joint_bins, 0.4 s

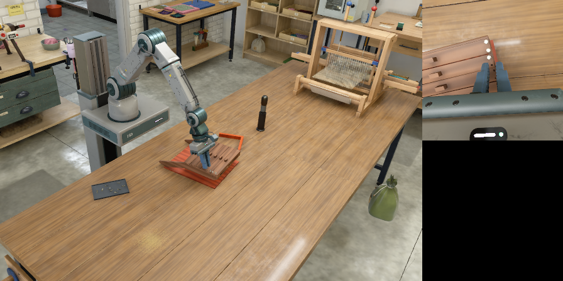R joints 7 36 6 108 -9 20 7, 611 -20 866, 29 -1 -96, -2 -100 0, 11. Torso joints 506. Base. Camera 1400 -1061 1863, -50 67 -55, 79 62 4

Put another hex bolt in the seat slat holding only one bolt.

153 131 137 119 128 184 96 28 128 128 128 128
